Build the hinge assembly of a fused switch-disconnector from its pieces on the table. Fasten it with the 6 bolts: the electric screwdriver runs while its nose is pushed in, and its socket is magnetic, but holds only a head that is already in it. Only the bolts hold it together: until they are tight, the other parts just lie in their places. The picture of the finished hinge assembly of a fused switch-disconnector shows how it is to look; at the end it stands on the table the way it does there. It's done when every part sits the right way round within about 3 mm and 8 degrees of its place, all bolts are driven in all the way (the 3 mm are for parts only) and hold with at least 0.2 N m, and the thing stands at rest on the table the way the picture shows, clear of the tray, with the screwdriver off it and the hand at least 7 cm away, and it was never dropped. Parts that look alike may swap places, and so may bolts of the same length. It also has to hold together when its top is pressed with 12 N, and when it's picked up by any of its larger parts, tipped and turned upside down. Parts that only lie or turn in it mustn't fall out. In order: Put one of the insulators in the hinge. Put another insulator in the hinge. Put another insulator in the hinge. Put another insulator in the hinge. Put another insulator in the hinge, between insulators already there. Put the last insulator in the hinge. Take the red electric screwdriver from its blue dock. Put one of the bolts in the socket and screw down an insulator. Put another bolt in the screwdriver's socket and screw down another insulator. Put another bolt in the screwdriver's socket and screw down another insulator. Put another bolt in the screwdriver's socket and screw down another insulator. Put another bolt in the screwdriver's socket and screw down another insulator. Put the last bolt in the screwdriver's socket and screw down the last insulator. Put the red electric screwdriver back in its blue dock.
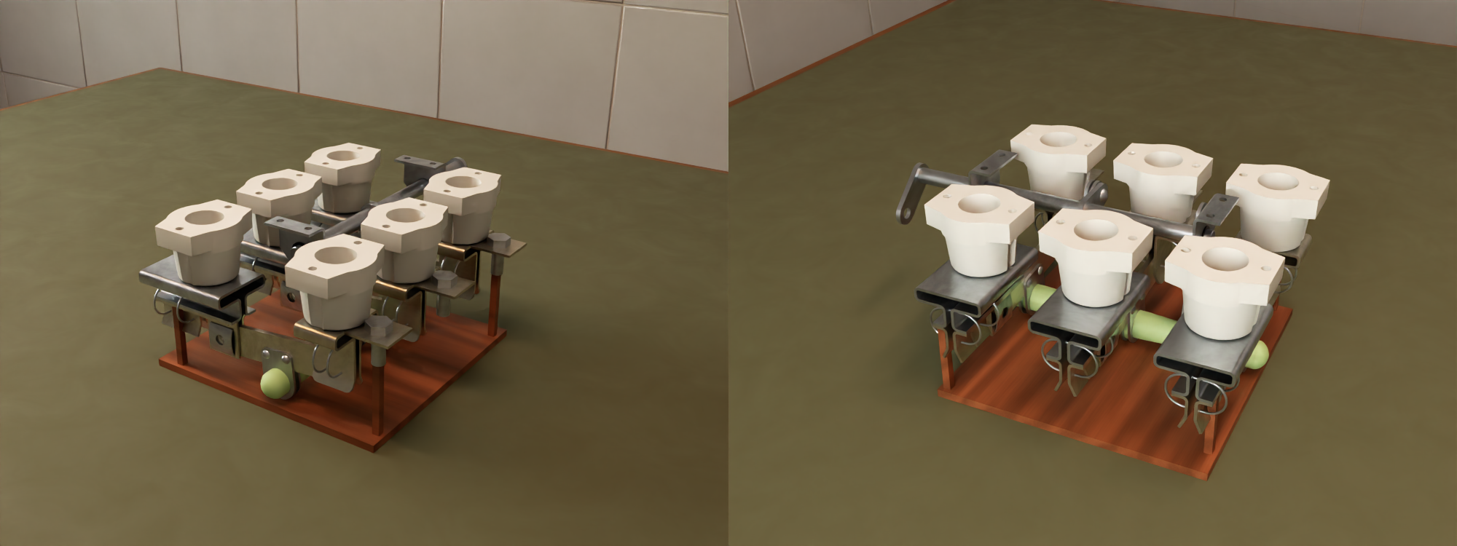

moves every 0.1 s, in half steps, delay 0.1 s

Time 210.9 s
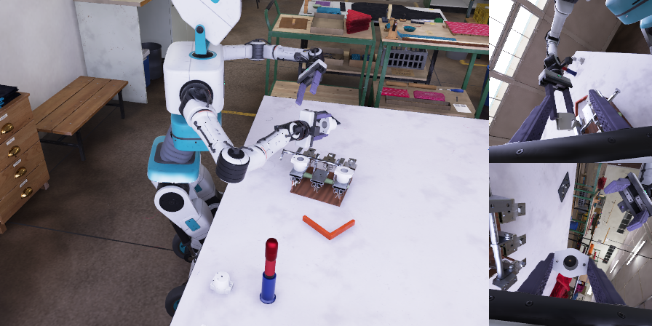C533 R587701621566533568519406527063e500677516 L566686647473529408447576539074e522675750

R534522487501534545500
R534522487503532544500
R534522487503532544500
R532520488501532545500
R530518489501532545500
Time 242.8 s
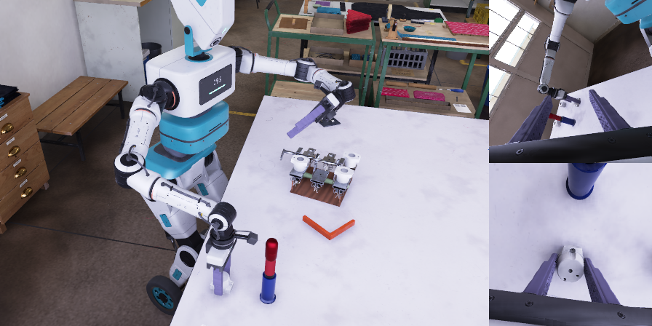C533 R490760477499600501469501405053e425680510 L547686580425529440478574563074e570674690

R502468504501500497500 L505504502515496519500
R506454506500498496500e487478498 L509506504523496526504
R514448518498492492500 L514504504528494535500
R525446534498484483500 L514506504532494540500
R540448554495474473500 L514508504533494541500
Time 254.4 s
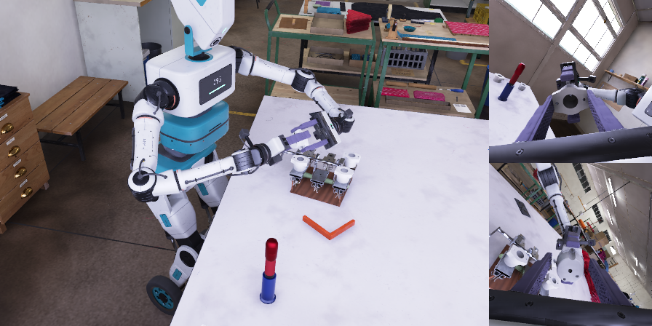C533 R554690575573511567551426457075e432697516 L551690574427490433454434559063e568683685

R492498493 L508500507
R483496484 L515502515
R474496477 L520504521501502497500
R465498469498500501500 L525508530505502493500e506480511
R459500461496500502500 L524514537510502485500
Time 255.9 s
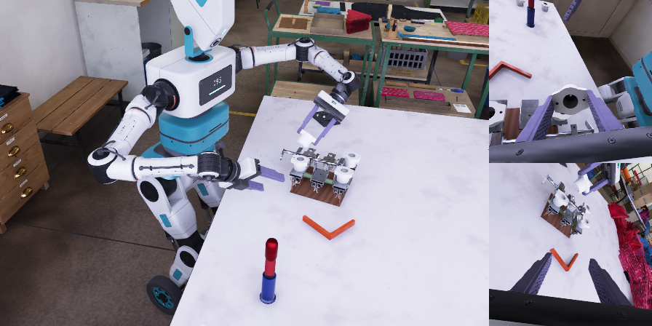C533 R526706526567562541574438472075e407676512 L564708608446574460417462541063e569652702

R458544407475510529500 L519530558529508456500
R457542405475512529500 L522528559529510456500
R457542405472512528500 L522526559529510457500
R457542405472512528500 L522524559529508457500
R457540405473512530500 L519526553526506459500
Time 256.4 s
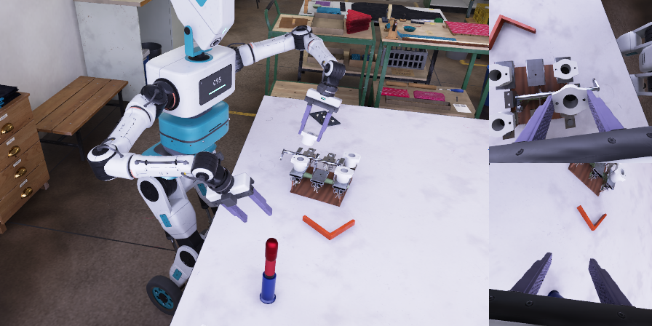C533 R514717500550585517586454478075e409674511 L570716624481597487409488541063e566642705

R456538403473512530500 L516530543521506466500
R456538403472512528500e522496495 L510536528516504478500
R457538405472510528500 L507542517510502488500
R456536403472510528500 L504544507503502494500
R456534403472512528500 L501544502
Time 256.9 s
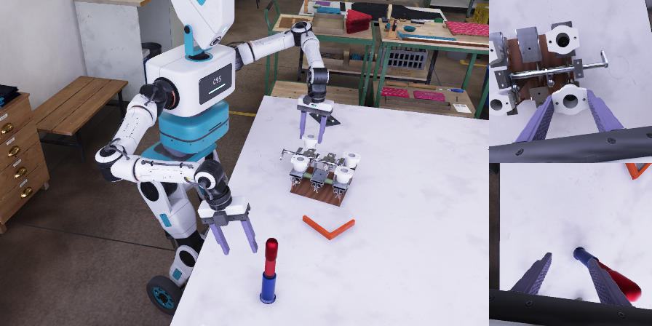C533 R502727473526596490593472477075e416674510 L573726631500600500410500543063e566641704

R454534404472512528500 L500532500
R454534404472512528500 L500522500
R456534403472512528500 L500510500
R454534404473510530500
R458530411476510526500
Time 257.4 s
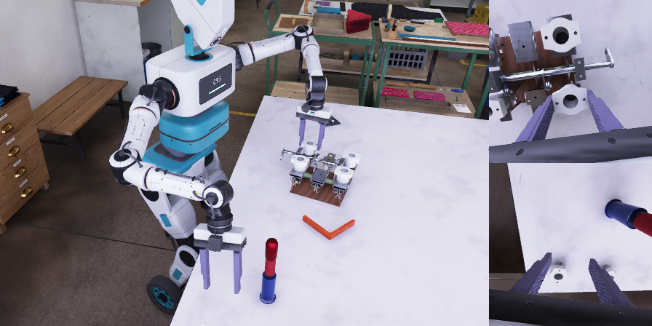C533 R489737447497594465595492471075e426677510 L573732631500600499410500543063e567643703

R464526424478508523500e538504500 L500500500
R475520443482506517500 Le499496498
R484512461486504512500
R491506480 L500498500
R497504495496500502500
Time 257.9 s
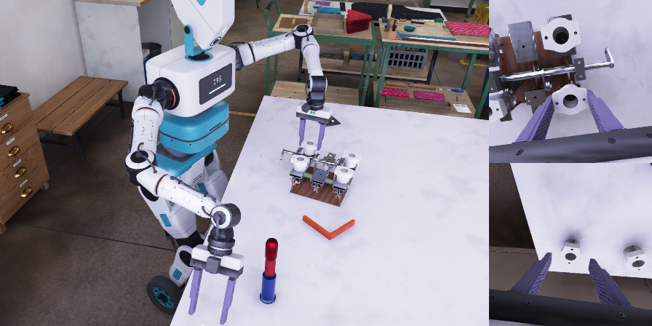C533 R483741433482587454594502466075e434678510 L573732631500600499410500543063e567643703

R502500499
hold
hold
hold
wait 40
R498504496 L500502500
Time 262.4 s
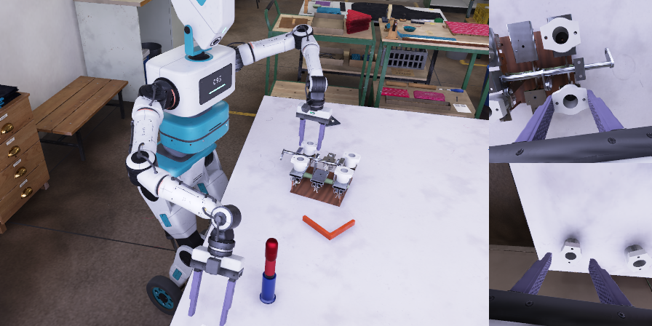C533 R483741433482586453594501466075e434678510 L573732631500600499410500543063e567643703

R496512493 L500506500
R496524488 L500508500503500501500
R494534480 L500506500
R492540477 L500504500
R493540479 L499504503
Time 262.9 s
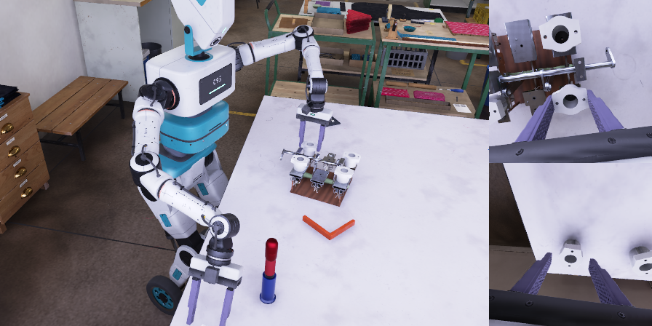C533 R481748429482586453594502466075e437680511 L573733631500600500410500543063e567643702

R495532482501500497500 L496502502
R496522488
R496512493 L499500498
hold
R500500500 L499502498
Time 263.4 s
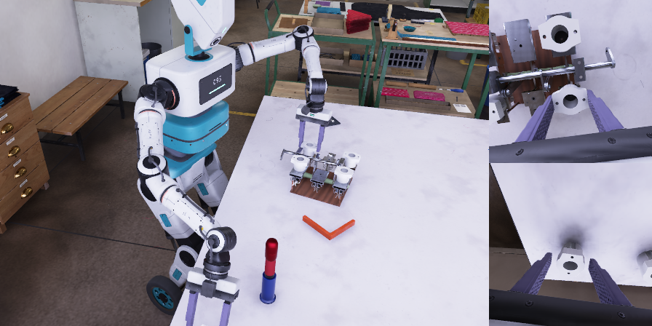C533 R480754426483587453594501466075e441682512 L573734631500600501410500543063e567644702

L500504500
L500504500
hold
R500500500500500500460
R500500500500500500460
R500500500500500500460
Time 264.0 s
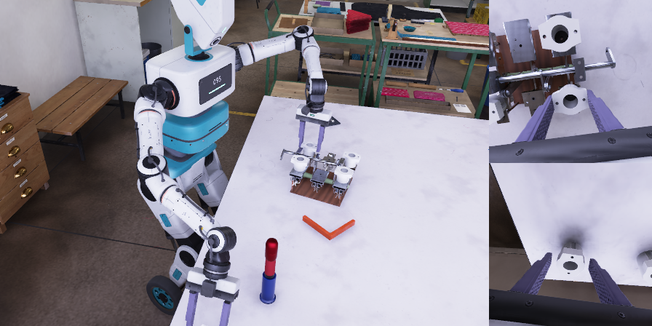C533 R480753426483587453594500466060e440682512 L573734631500600501410500543063e567644702

R500500500500500500460
R500500500500500500490
R500500500500500500490
R500500500500500500490
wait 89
L500504500498500501514
L500504500498500501509
hold
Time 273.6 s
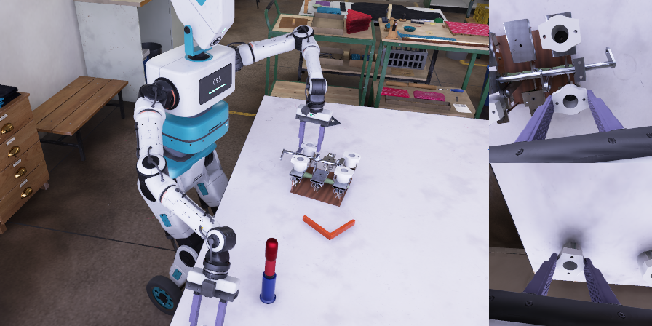C533 R480753426483587453594500466053e440682512 L573734632500600500410500543063e567644702

hold
hold
hold
hold
R499494498 L501496502
R500486500 L501492502
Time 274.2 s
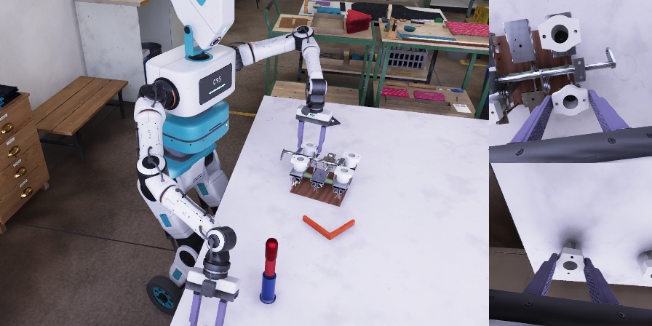C533 R480753426483587453594501466053e440682512 L573734631499600500410500543072e567644703

R501470502 L500484500
R505454504502502499500 L500474500
R506442515507508492500 L500458500
R511434530511512483500 L500446500
R515430546516518474500 L500444500
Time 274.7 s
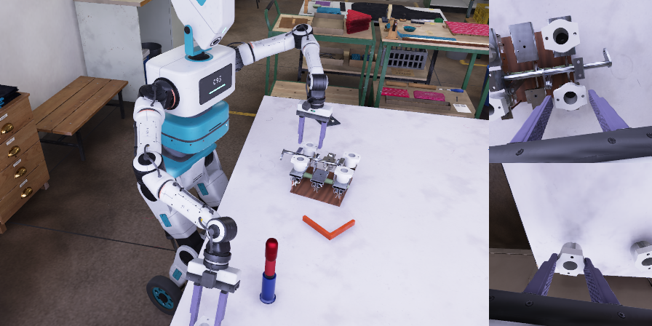C533 R481742429485589457593498462053e435677510 L573727632499600500410500543072e566641704

R523430560522526468500 L500446500
R527430569526530464500 L500458500
R531428572527530461500 L500472500
R528428571529530460500 L500486500
R530428570529530460500
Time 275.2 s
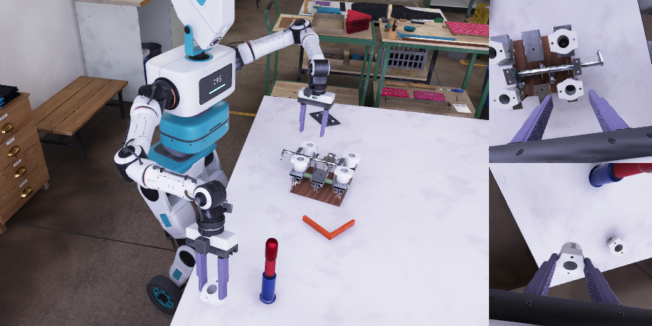C533 R488722445507597477576480439053e424672509 L573715632499600500410500543072e565638705

R532426569526530459500
R533424571526530459500
R533424571529530460500
R532424569529530460500
R529428564527528461500
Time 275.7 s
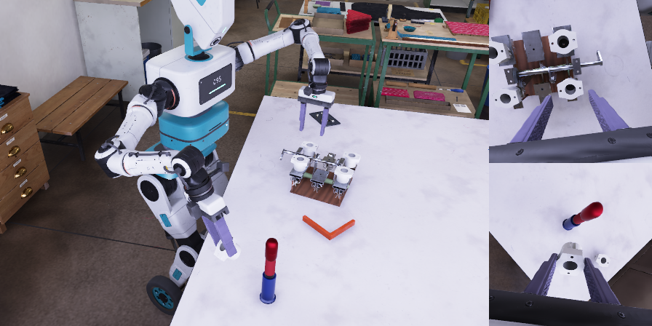C533 R495702464539592493546474415053e411670511 L573715632499600500410500543072e565638705

R527432556524524465500
R520448542518518475500
R514468527512512485500 L500500500
R507484514507506492500
hold
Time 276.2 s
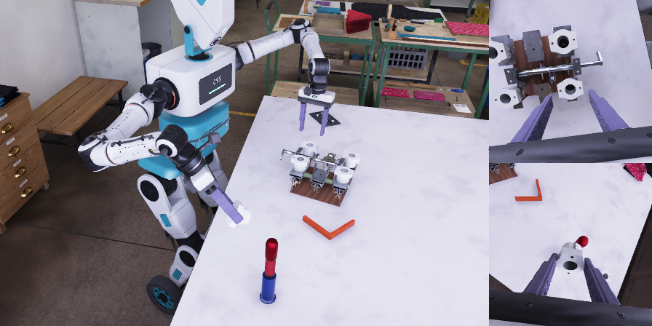C533 R500689475559581498524480405053e403667513 L573715632499600500410500543072e565638705

hold
hold
hold
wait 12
R500500500499500498500
hold
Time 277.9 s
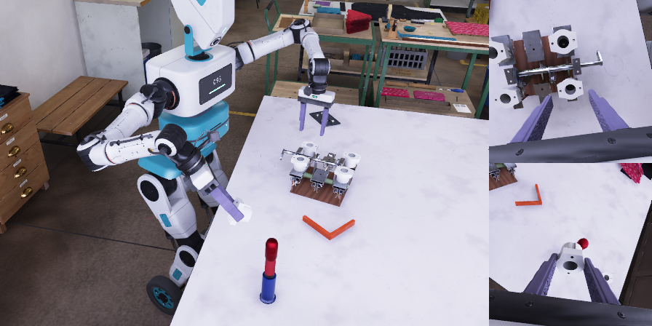C533 R500689475559580498524480405053e402667513 L573715632499600500410500543072e565638705

hold
hold
R505498502 L499500503 B500500505
R516498505500496500500 L501500511500498500500 B500500515
R535500511500494500500e533506489 L503500528500494500500e492496523 B500500527
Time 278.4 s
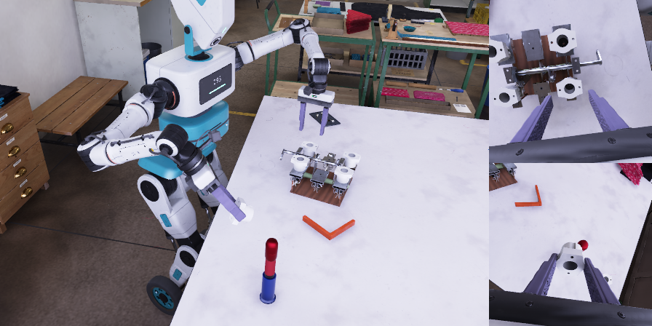C533 R505689477560580500527480406053e406668512 L573715635500600500409500541072e563638708

R551500519500492500500 L503500539500492500500 B500500539
R556498525500490500500 L500500543500490500500 B500500550
R554500526498490501500 L500502543500490500500 B500500559
R549500524498492501500 L498502539500490500500 B500500566
R540500524500494500500 L494500532500492500500 B500500571
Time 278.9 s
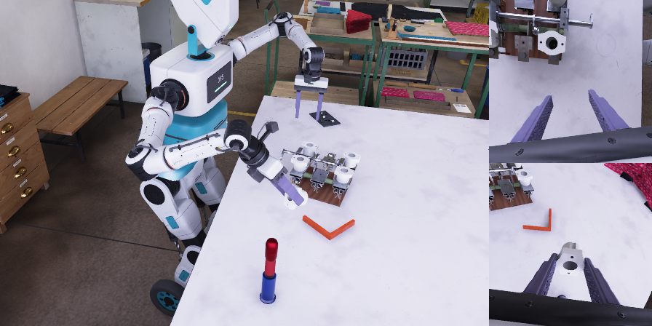C533 R550689499557581517552481417053e447670506 L571715670500600499401500513072e543639739

R530498523499494498500e526498502 L493498526501494502500 B500500575
R520500517499496498500 L494500519 B500500576
R512498510 L495500512502498499500 B500500576
R502500504 L497500504 B500500573
R494498494 L502500495500500500500 B500500568
